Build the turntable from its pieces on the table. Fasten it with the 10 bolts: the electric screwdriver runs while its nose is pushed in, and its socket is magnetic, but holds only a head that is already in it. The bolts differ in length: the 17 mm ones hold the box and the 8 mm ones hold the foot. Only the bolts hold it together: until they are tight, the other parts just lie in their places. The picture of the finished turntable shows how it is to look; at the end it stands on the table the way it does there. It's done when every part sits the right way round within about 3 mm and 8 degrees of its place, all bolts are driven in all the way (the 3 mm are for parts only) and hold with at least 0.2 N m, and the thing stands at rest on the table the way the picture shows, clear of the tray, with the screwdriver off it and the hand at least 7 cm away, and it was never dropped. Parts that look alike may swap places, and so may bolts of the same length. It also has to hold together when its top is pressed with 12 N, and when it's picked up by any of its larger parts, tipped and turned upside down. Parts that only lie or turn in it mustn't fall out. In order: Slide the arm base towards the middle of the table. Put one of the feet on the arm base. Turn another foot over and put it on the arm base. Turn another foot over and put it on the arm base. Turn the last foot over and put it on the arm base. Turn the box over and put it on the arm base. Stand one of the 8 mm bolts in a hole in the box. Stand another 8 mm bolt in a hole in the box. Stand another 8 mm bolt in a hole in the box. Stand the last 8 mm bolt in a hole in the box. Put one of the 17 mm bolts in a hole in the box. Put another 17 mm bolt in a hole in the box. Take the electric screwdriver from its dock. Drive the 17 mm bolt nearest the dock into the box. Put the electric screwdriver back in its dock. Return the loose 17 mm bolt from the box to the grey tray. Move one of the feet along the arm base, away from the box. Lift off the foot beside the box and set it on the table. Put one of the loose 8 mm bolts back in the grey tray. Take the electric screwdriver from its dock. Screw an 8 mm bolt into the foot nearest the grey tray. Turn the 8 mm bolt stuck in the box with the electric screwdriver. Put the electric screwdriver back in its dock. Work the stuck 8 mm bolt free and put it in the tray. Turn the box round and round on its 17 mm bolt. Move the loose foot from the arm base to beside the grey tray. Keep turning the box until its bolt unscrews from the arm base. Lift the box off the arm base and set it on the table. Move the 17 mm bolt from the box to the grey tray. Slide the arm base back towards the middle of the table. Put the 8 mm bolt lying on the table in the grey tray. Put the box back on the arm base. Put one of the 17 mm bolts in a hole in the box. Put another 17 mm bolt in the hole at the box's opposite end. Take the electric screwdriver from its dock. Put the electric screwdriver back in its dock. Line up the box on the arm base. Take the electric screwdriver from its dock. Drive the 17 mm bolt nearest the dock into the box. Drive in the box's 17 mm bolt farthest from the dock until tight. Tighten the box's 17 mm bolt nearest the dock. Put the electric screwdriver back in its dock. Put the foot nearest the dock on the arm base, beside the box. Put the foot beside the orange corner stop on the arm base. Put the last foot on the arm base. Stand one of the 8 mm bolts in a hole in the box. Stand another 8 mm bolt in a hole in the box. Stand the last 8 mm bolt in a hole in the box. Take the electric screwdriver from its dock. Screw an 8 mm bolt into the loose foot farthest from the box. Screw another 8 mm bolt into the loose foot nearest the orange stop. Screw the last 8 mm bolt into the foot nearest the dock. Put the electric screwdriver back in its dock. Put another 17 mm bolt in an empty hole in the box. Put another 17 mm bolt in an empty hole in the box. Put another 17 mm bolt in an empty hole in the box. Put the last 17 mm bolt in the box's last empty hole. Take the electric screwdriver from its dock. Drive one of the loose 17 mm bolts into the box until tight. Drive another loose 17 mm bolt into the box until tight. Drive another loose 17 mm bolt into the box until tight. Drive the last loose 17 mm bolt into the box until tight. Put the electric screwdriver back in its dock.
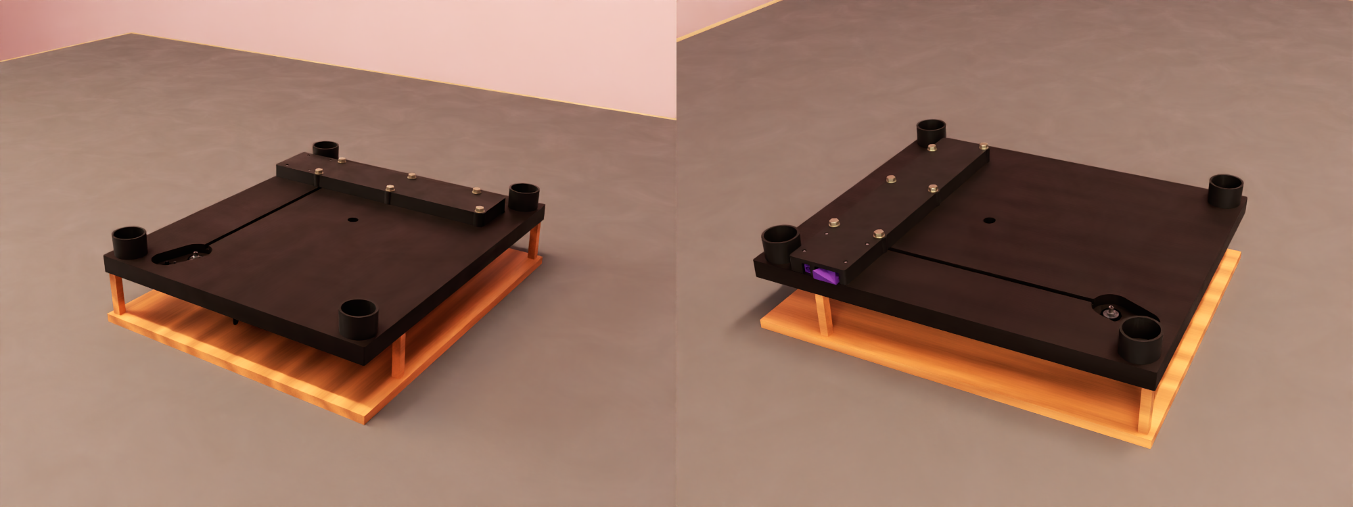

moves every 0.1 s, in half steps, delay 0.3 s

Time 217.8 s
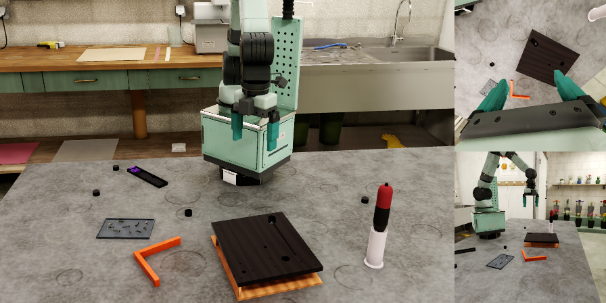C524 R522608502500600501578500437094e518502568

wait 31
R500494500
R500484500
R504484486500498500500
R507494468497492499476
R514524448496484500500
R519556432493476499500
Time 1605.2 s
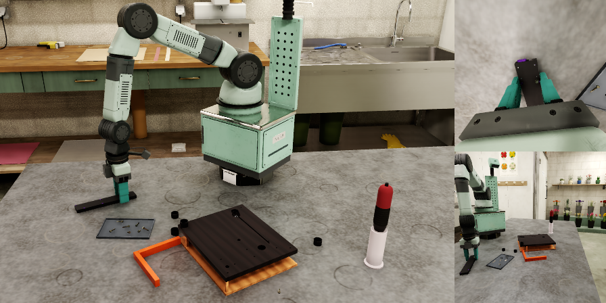C524 R421679556500600500549499413041e440543576

hold
hold
hold
hold
hold
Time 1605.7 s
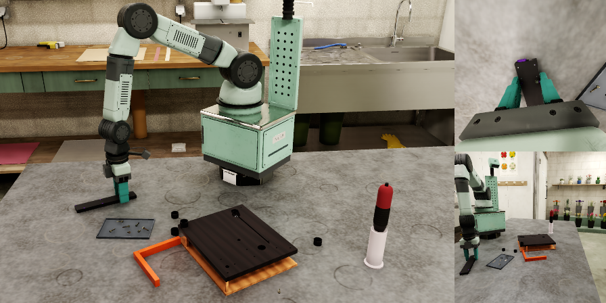C524 R421679556500600500549499413041e440543576

hold
hold
hold
hold
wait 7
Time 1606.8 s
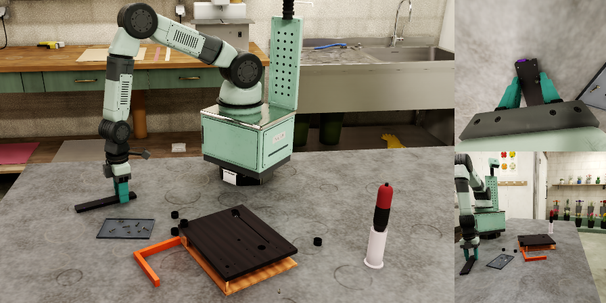C524 R421679556500600500549499413041e440543576

hold
hold
hold
hold
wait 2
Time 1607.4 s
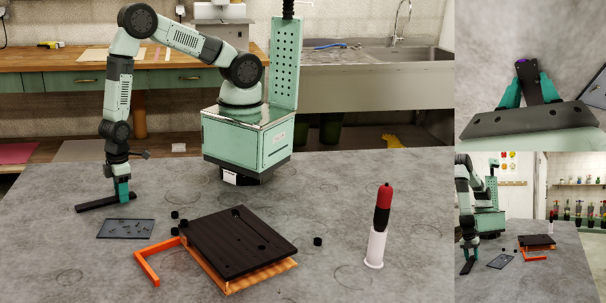C524 R421679556500600500549499413041e440543576

hold
hold
hold
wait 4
R504518503
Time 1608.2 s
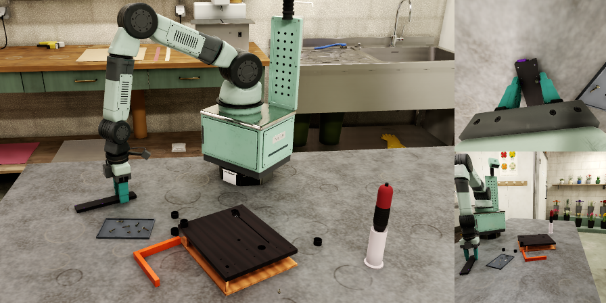C524 R421679556500600500549499413041e440543576

hold
hold
hold
hold
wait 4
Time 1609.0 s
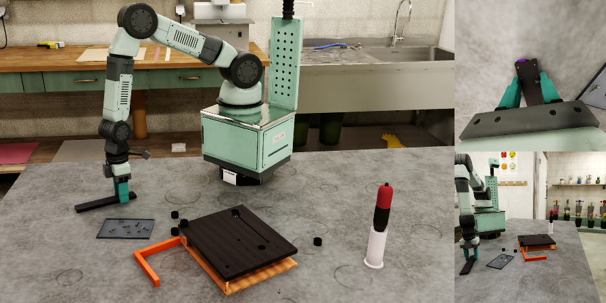C524 R421679556500600500549499413041e440543576

hold
hold
hold
hold
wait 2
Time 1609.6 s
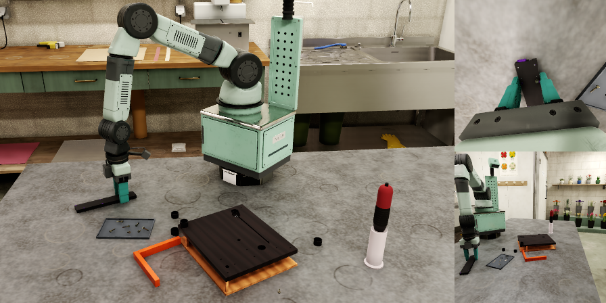C524 R421679556500600500549499413041e440543576

hold
hold
hold
hold
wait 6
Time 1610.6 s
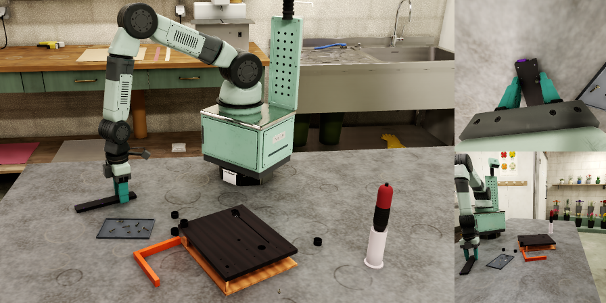C524 R420679556500600500549499413041e440543576

hold
hold
hold
hold
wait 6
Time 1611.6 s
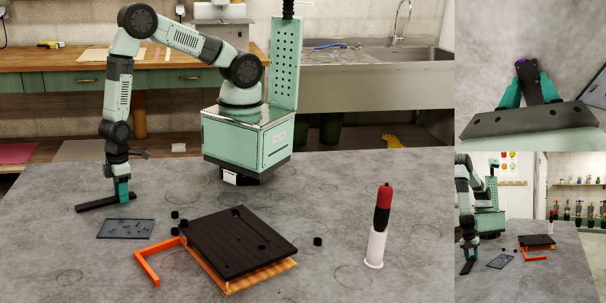C524 R420679556500600500549499413041e440543576

hold
hold
hold
hold
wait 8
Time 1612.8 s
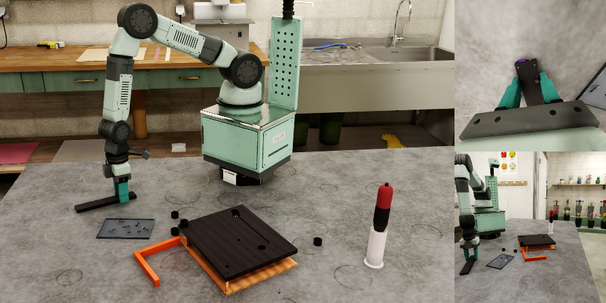C524 R420679556500600500549499413041e440543576

hold
hold
hold
hold
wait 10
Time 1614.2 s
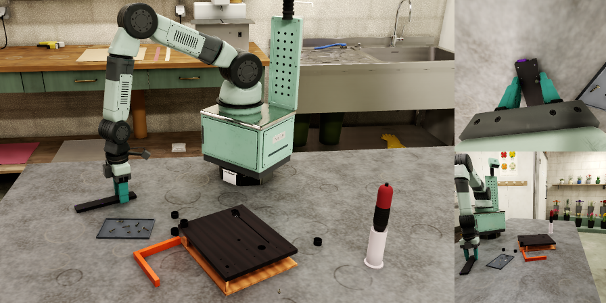C524 R420679556500600500549499413041e440543576

hold
hold
hold
hold
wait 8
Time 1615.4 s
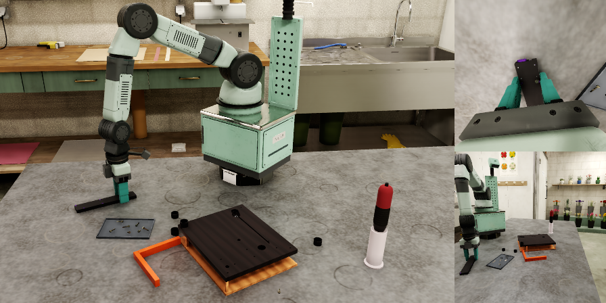C524 R420679556500600500549499413041e440543576

hold
hold
hold
hold
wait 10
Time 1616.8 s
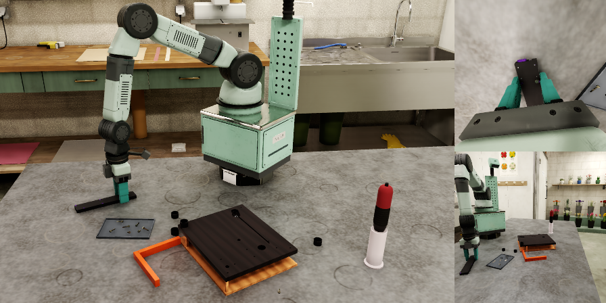C524 R420679556500600500549499413041e440543576

hold
hold
hold
hold
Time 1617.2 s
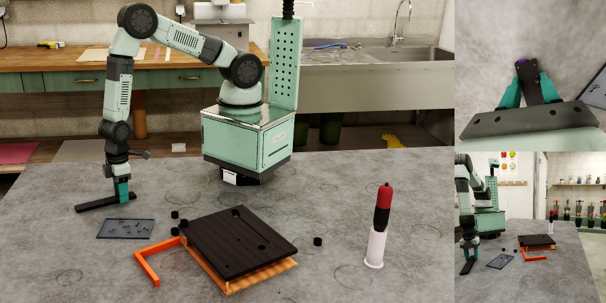C524 R420679556500600499549499413041e440543576

hold
hold
hold
hold
hold
